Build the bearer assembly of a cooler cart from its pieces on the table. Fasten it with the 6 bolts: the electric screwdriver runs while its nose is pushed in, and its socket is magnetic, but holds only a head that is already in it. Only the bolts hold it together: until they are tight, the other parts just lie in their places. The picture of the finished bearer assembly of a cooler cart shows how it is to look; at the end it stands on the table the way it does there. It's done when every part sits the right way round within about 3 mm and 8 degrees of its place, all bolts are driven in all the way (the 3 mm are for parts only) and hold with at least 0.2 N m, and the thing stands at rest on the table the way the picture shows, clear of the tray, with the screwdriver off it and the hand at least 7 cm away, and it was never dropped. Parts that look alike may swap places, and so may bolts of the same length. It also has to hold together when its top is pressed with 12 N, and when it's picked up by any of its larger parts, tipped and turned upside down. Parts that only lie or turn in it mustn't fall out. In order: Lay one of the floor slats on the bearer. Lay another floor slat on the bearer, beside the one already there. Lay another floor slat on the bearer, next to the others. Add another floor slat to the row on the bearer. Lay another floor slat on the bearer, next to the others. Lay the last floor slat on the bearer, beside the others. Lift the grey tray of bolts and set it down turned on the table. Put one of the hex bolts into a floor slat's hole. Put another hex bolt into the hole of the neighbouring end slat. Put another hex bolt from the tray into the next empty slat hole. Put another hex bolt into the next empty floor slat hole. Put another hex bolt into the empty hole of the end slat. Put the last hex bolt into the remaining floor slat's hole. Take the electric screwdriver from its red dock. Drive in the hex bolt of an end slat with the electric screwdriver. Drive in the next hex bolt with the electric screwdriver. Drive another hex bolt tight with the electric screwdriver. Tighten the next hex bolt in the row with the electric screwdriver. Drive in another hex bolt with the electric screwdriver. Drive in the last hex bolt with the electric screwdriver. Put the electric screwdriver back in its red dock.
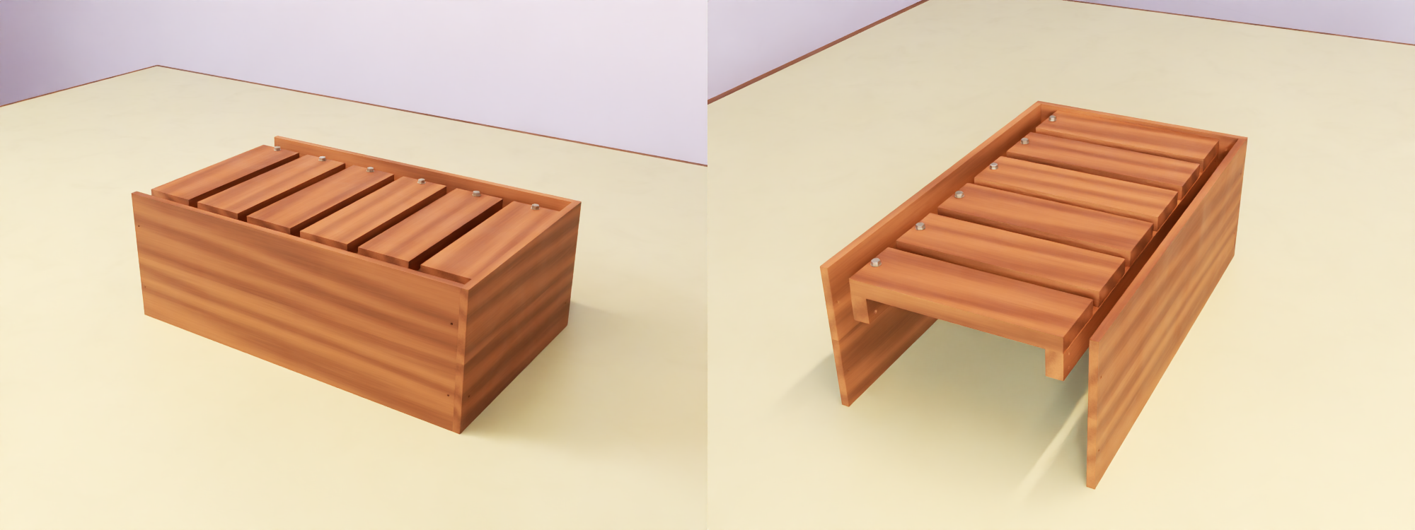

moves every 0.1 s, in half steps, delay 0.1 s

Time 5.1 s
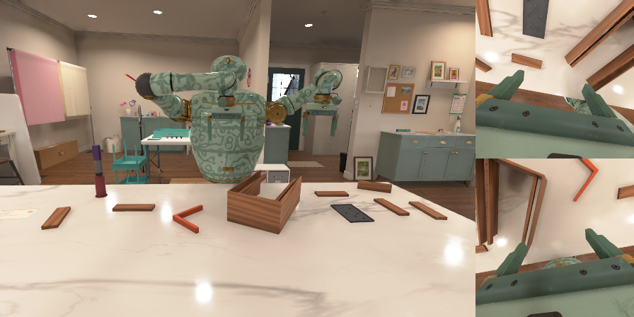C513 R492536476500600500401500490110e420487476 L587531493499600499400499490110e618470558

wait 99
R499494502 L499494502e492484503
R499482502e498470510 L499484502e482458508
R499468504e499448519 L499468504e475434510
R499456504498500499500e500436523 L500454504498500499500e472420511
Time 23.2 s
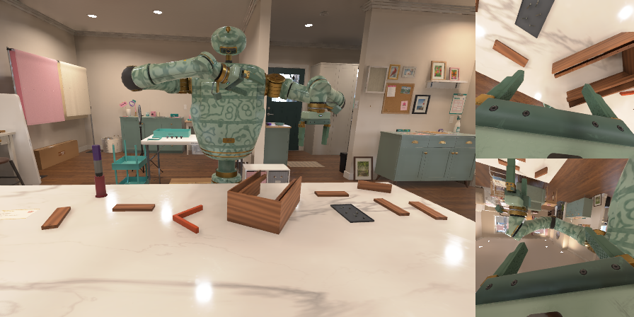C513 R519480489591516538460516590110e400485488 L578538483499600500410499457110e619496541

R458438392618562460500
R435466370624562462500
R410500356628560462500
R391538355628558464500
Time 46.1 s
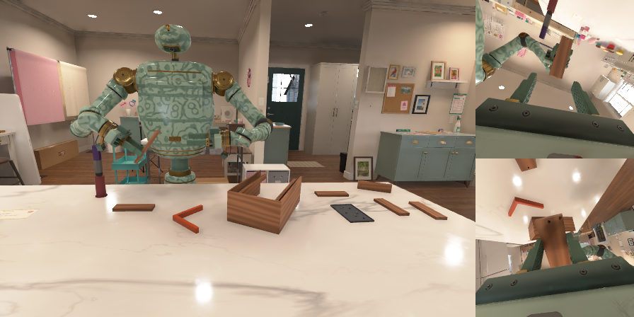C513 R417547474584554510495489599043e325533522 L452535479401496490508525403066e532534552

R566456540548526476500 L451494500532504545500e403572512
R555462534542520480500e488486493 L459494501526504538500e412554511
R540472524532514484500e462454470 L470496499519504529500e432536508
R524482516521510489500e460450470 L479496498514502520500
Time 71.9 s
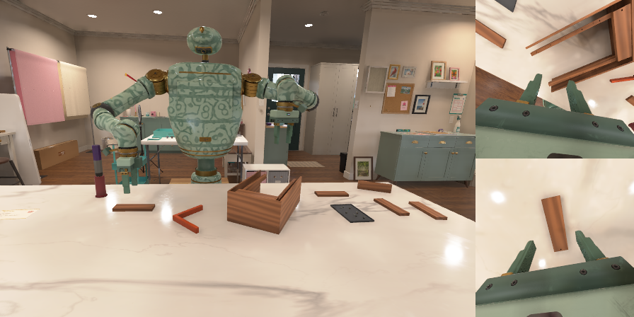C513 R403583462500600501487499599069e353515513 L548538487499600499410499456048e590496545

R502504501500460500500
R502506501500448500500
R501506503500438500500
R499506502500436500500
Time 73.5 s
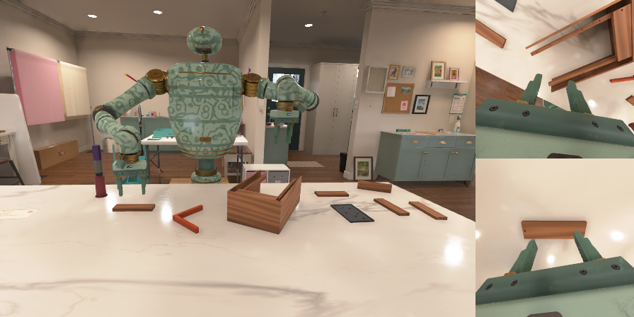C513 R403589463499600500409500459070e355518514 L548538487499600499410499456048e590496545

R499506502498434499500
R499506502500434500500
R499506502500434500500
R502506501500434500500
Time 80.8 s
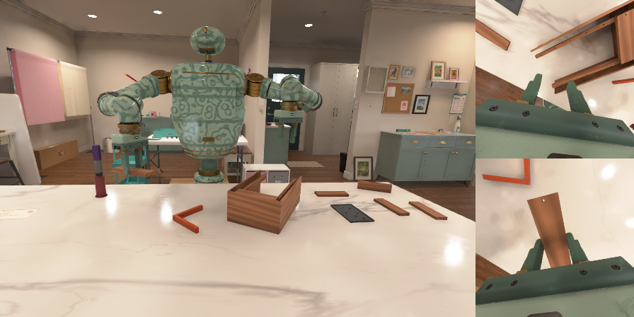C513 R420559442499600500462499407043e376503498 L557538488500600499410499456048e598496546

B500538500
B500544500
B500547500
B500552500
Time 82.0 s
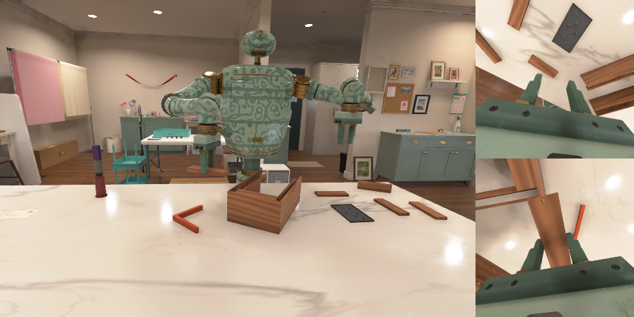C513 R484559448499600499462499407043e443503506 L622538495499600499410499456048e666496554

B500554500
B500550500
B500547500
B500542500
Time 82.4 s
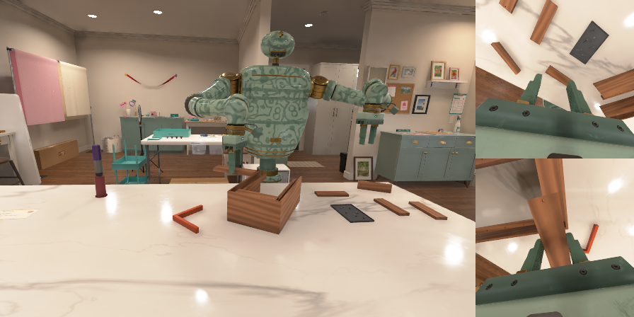C513 R507559451499600499462499407043e465503508 L644538497499600499410499456048e687496556

B500537500
B500531500
B500526500
B500520500
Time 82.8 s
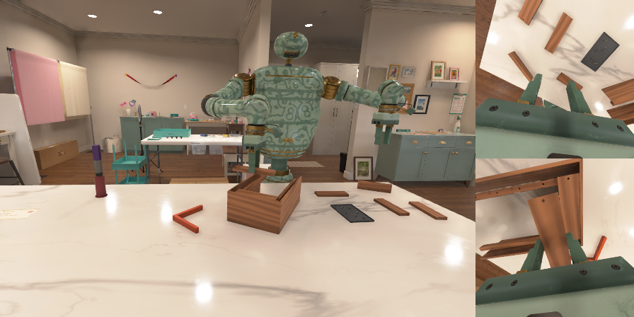C513 R523559453499600499462499407043e478503509 L660538499499600499410499456048e701496557

B500513500
B500506500
hold
hold
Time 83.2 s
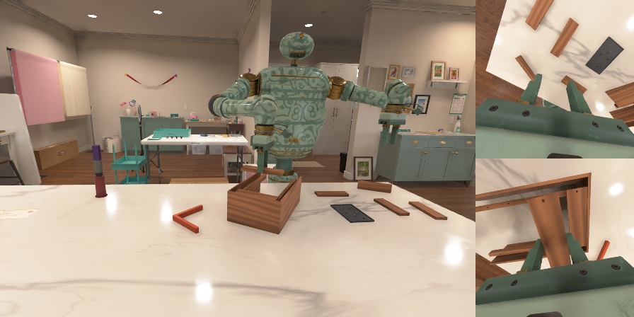C513 R526559453499600499462499407043e482503510 L664538499499600499410499456048e705496558

hold
hold
hold
hold
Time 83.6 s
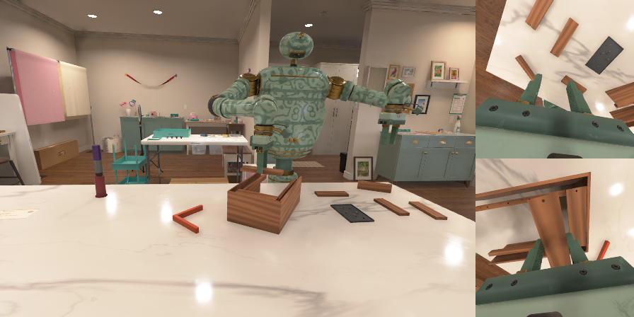C513 R526559453499600499462499407043e482503510 L664538499499600499410499456048e704496558

hold
hold
hold
hold
hold
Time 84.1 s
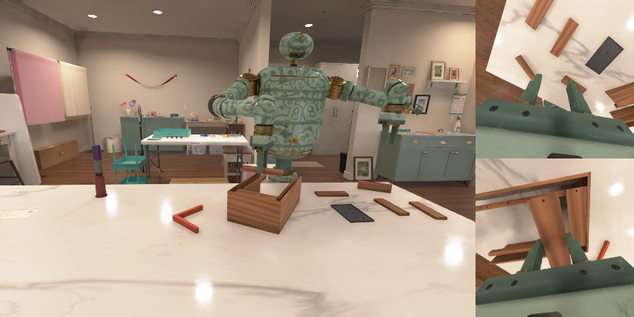C513 R526559453499600499462499407043e482503510 L663538499499600499410499456048e704496558

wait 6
R499502502
R499510502
R501522503
R503536503
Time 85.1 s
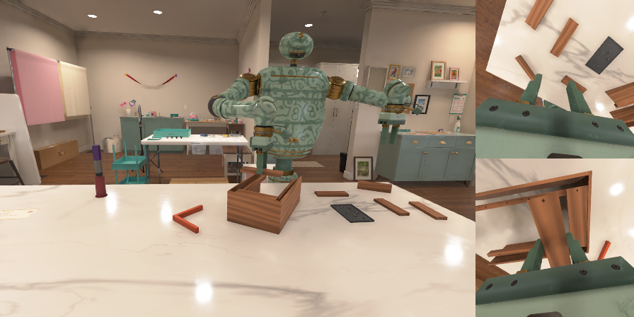C513 R526561453499600500462499407043e482505510 L663538499499600499410499456048e704496558

R503546503
R505550504
R503546503
R502538501
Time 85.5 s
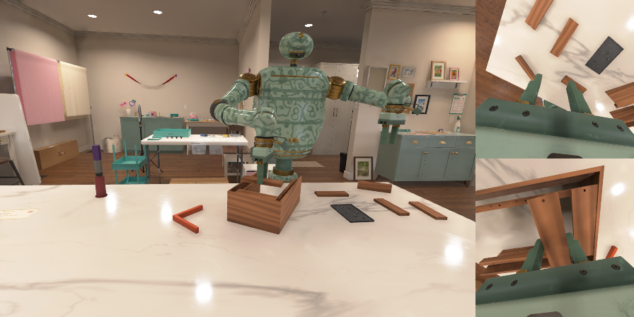C513 R527573454499600500462499407043e484510511 L663538499499600499410499456048e704496558

R499528497
R499520497
R499514497
R501508498
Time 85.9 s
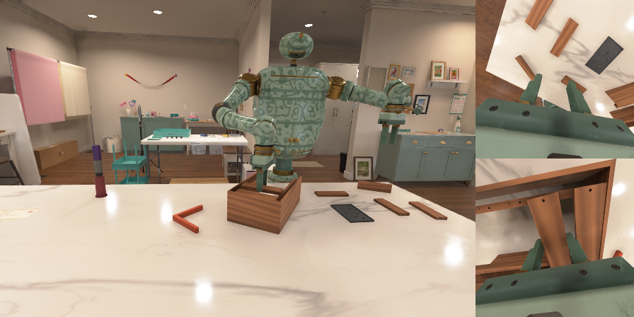C513 R527577453499600500462499407043e486512512 L663538499499600499410499456048e704496558

R500504500
hold
hold
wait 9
R500500500500500500514
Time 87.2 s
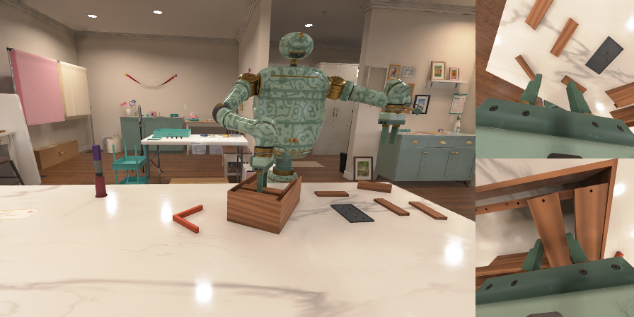C513 R527578453499600500462499407043e486512512 L663538499499600499410499456048e704496558

R500500500500500500505
hold
hold
R499498502497500501500
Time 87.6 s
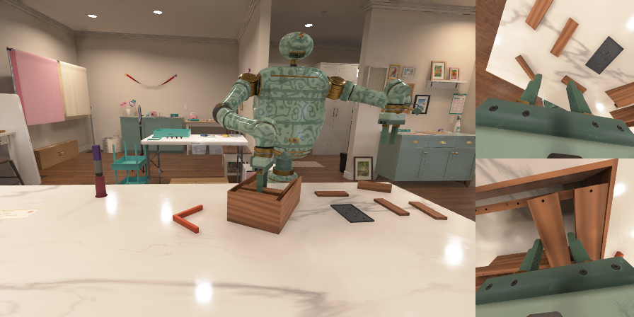C513 R527578453499600500462499407048e487512512 L663538499499600499410499456048e704496558

R499496502490500503500
R499492502481500505500
R502490501472500511500
R500488500470502512500
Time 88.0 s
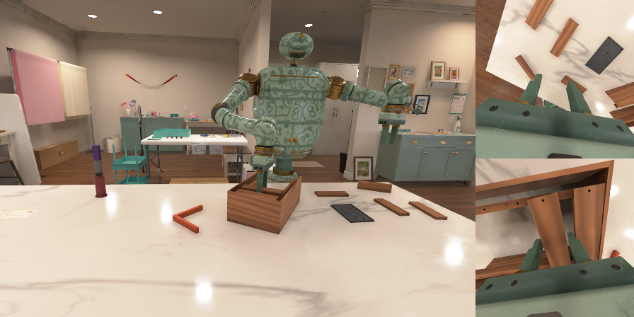C513 R527577453496599490462489408048e483512514 L663538499499600499410499456048e704496558

R500492496477506508500
R498496495487508506500
R498500493495508502500
R498502493499506502500
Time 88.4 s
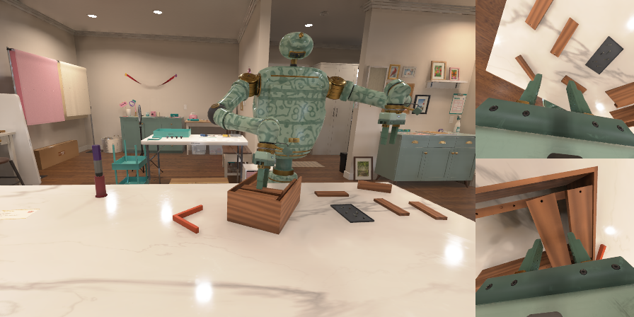C513 R526575452489596476460474412048e481513515 L663538499499600499410499456048e704496558

R498502495500504500500
R499502497
R498504499
hold
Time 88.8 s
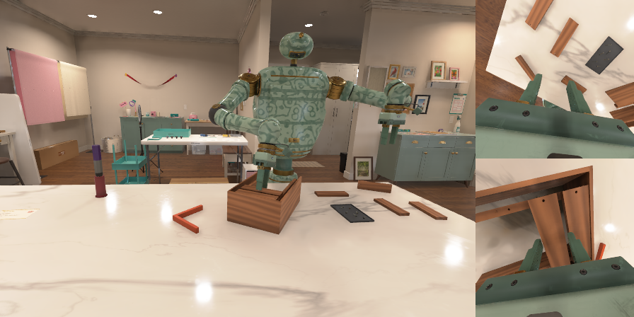C513 R526576451488596476458473413048e482513515 L663538499499600499410499456048e704496558

R500498500
R501486503
R501468503
R501458503
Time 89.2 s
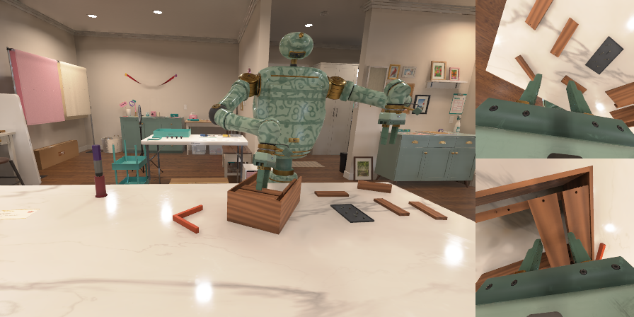C513 R526575451489596476458473413048e481512514 L663538499499600499410499456048e704496558

R499462502
R499472502
R499486502
hold
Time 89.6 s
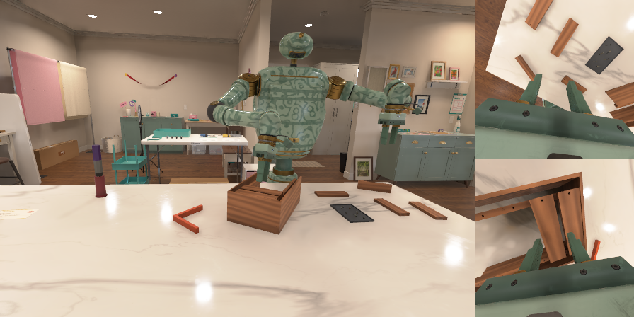C513 R526567451489596476458473413048e480510514 L663538499499600499410499456048e704496558

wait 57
R500498500
R501496503 L501506496500502500500
R502492505502498501500 L504518489500506500528
R502488516504492501500 L509534478500510500500
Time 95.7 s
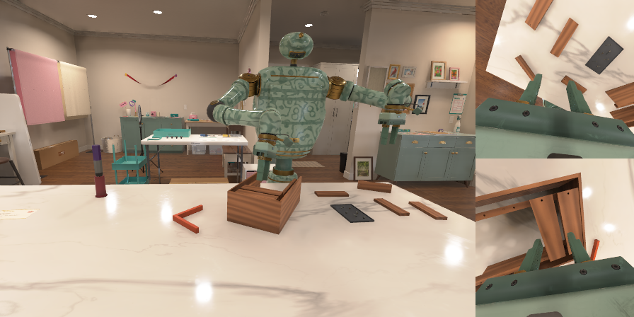C513 R527567452489596476458473413048e480509514 L664539498499600499410499457050e704497557

R504484527506484500500 L513548466500514500500
R508484546511476500500 L518562453500520500500
R512486563515466501500 L522576444498524499500
R515488577517460500500 L522584438498526499500
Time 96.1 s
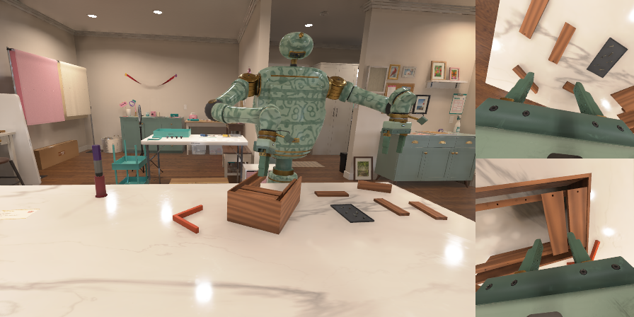C513 R528564459491598480470478407048e476508515 L667551490499600500405499469076e699505553

R518490586519456501500 L522586438498528499500
R517492588520454499500 L524584438498526499500
R516492586519454496500 L522584442496524499500
R515492579517458496500 L517574451496522499500
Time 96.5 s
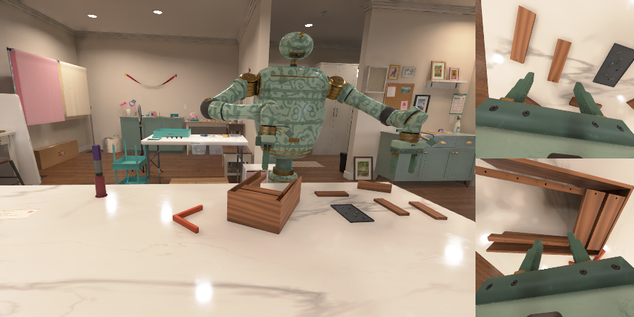C513 R531562476496599490502490400048e471507518 L672569477498600500401498487076e688515545

R513492565514464497500 L513558462496518499500
R510494547511474498500 L510540474497512497500
R507496533507484498500 L506526485499506497500
R504498517503492499500 L502512494498502499500
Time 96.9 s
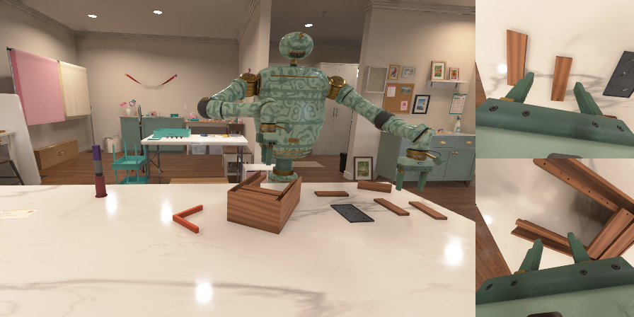C513 R534560489500600499526499404048e469506520 L674581470499600500400499499076e681517540

hold
hold
hold
R499498502
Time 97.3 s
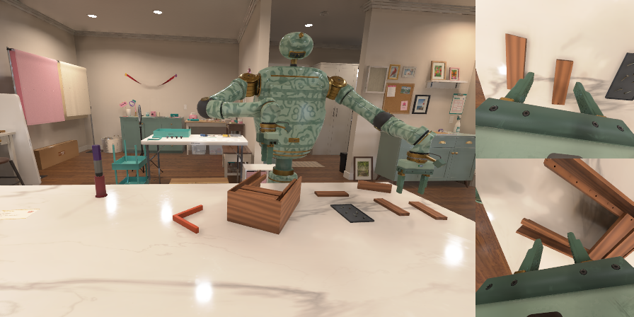C513 R534560490500600499528499404048e468506520 L674582469499600499400499499076e681518540

B500503500
B500512500
B500525500
B500536500
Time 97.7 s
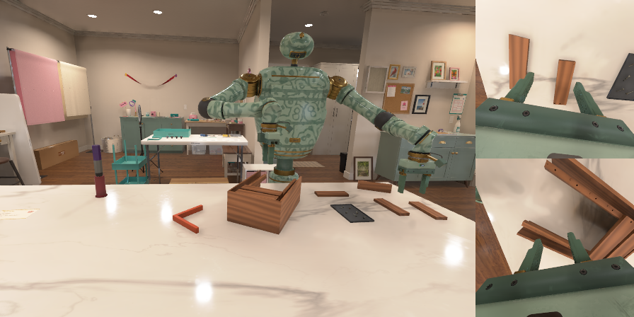C513 R538560490500600499528499404048e474506521 L679582470499600499400499499076e686518541

B500542499
R502500501 B501543499
B501539499
B500529500
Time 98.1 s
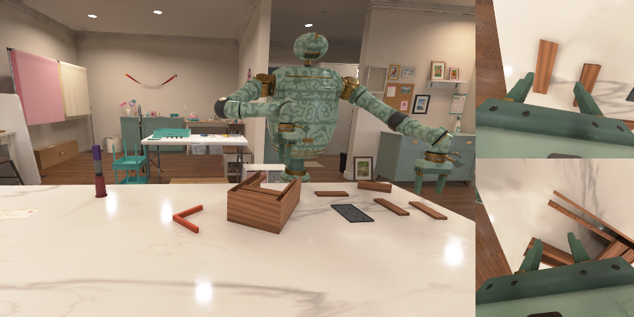C513 R557560492500600499527499404048e491506522 L697582471499600499400499499076e703518542

B500516500
hold
hold
L498498499
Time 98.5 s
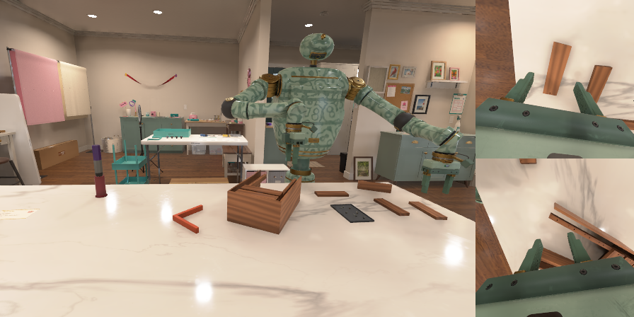C513 R560560493500600499527499404048e495506523 L700582472499600499400499499076e707518543

hold
hold
hold
hold
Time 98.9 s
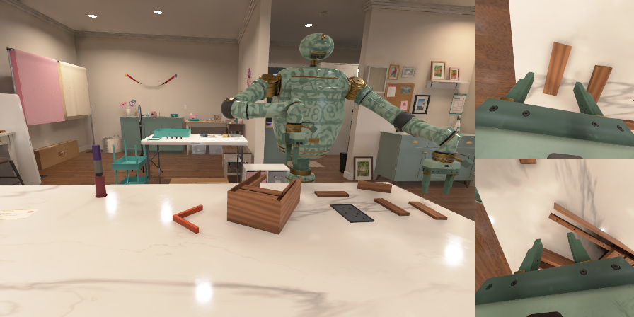C513 R560560493500600499527499404048e495506523 L701582472499600499400499499076e708518543

hold
hold
hold
hold
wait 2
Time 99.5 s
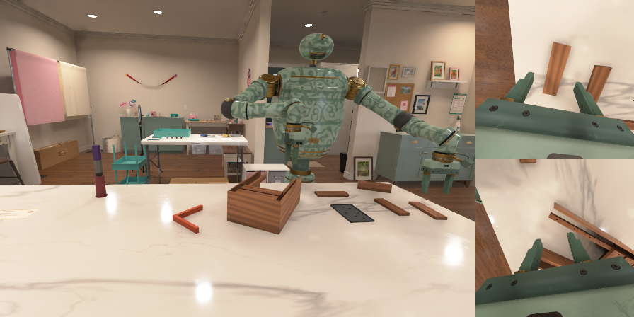C513 R560560493500600499527499404048e495506523 L701582472499600499400499499076e707518543

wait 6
L499500502
L499508504
L499520508500500500494
L498534510
L498542512
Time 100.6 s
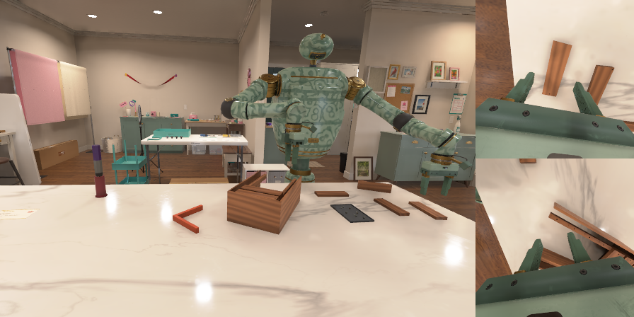C513 R560560493500600499527499404048e495506523 L701586473499600499400499499070e707519543

L496548511
L496552511
L497546507
L499538504
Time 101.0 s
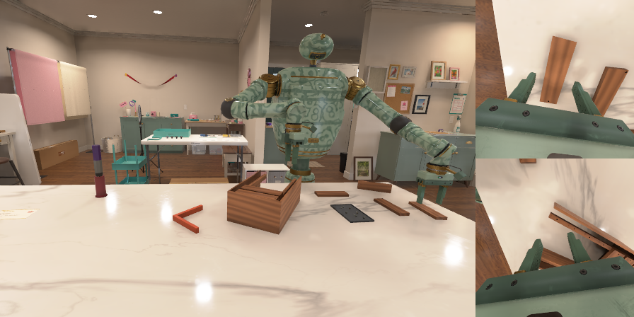C513 R560560493500600499527499404048e495506523 L700597475499600499400499499070e704523544

L499530502
L502522501
L500514500
L500508500
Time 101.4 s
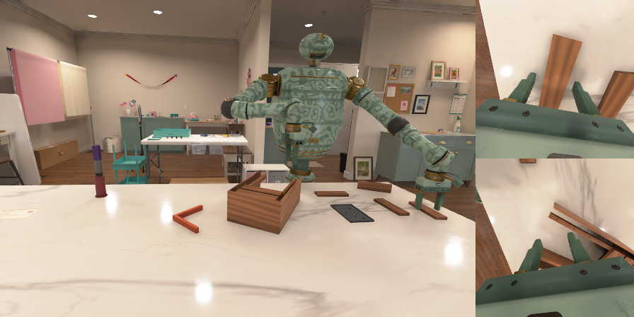C513 R560560493500600499527499404048e495506523 L700602475499600499400499499070e701524543

hold
hold
L500498500500500500460
L500498500500500500460
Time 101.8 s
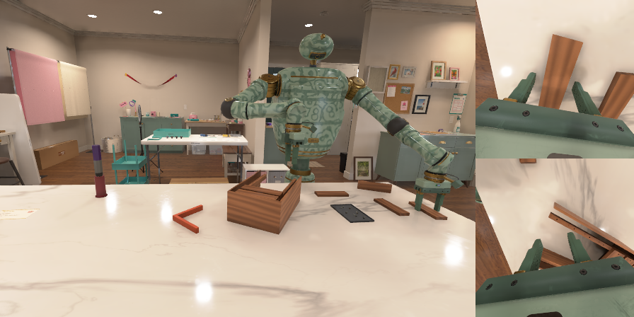C513 R560560493500600499527499404048e495506523 L700602475499600499400499499059e701524543

L500498500500500500460
L499500502500500500490
L499500502500500500490
L499494502500500500490
L500488500
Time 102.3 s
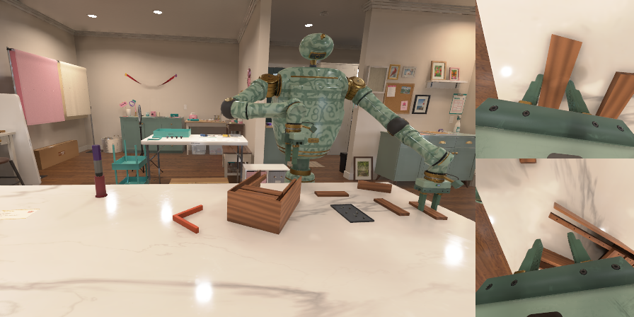C513 R560560493500600499527499404048e495506523 L700602475499600499400499499043e701524543

L500474500
L500460500
L499454502
L500454500
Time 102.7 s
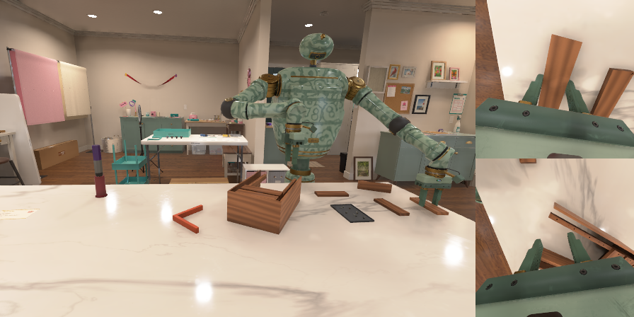C513 R560560493500600499527499404048e495506523 L700595475499600499400499499043e705523545

L500460500
L500470500
L499484502
hold
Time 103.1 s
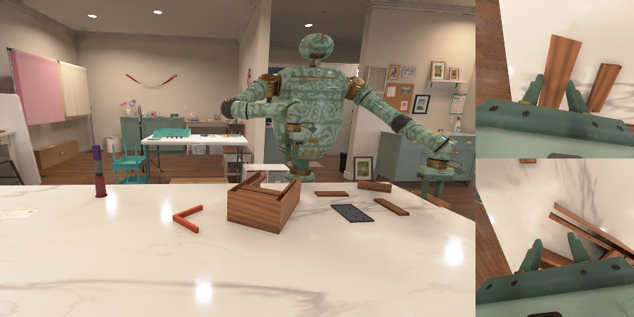C513 R560560493500600499527499404048e495506523 L700589475499600499400499500043e707521545

L502498501
hold
hold
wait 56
L497494501500502500500
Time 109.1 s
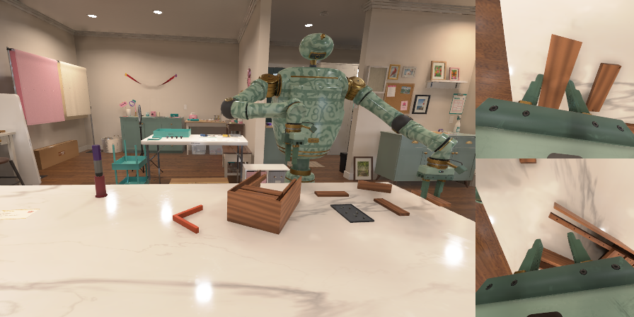C513 R560560493500600499527499404048e495506523 L700589475499600499400499500043e707521545

L496490500500504500500
L489480502500510500500
L477472504500520500500
L460464508500534500500
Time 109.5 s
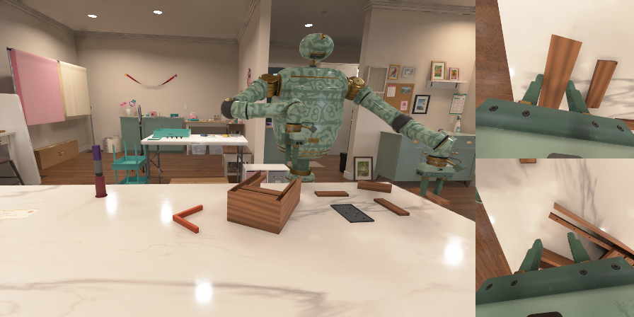C513 R560560493500600499527499404048e495506523 L696584476499600499401499511043e708520546

L446458511500548500500
L435456513502560501500
L427456512502566501500
L422454513502570501500
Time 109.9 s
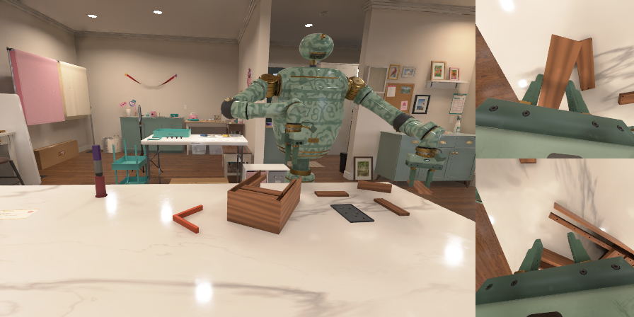C513 R560560493500600499527499404048e495506523 L683575478499600499415499553043e709519545

L422454513500570500500
L420454514500570500500
L421456515502570501500
L423456515502570501500
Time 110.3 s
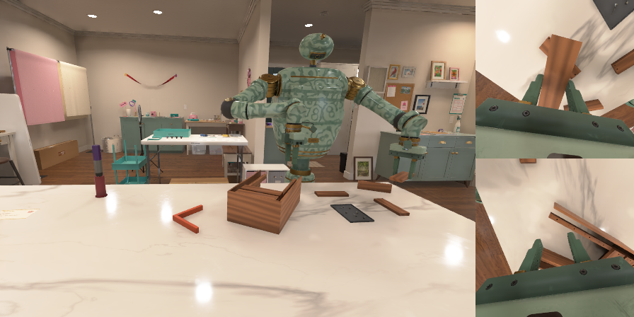C513 R560560493500600499527499404048e495506523 L668566481499600500447499585043e706518541

L426458514502566501500
L436466512502556501500
L448474508499546502500
L463484507499534502500
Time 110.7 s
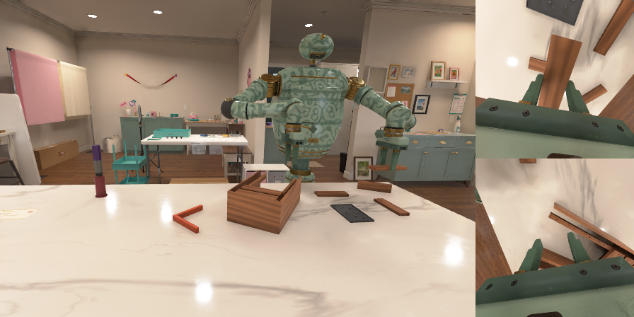C513 R560560493500600499527499404048e495506523 L655559483498600501487499599043e702516536

L479492505500520500500
L490498503500508500500
hold
hold
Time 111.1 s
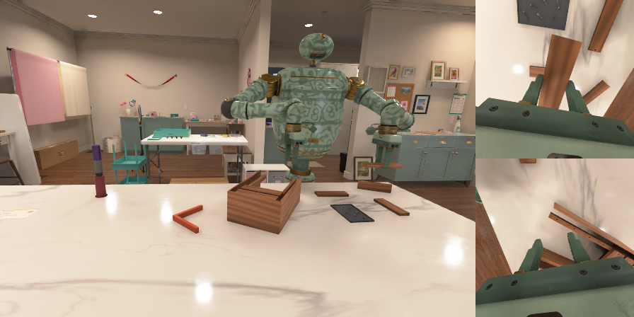C513 R560560493500600499527499404048e495506523 L652558483498600501497499600043e700516535

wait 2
B500499499
B501491492
B502479481
B503466470
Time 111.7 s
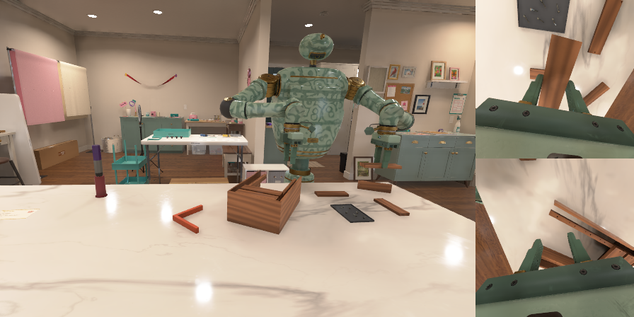C513 R555560493499600499525499403048e489506525 L646559481497600501499499600043e695516532

B503456461
B503451457
B503451458
B503455461
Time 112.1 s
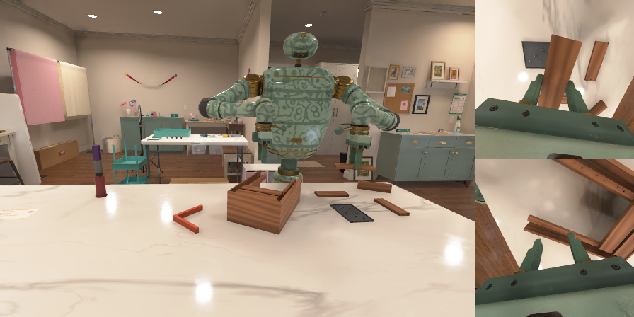C513 R522560496500600499513499401048e461506536 L611558474498600501511499599043e666516518

B502465469
L504498501 B502477480
B502489490
B503488489
